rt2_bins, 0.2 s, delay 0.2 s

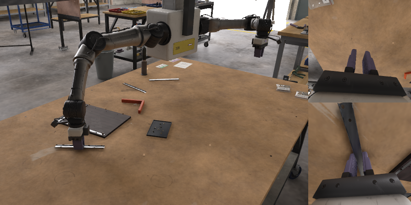R 175 -822 14, 0 0 -100, -68 74 0, 18. L 430 290 249, 1 0 -100, 0 -100 0, 20. Base. Camera 1093 -1354 705, -61 67 -43, 73 68 2

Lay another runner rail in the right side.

0 128 129 158 128 128 128 229 128 128 128 128 128 128 201 128 128 128
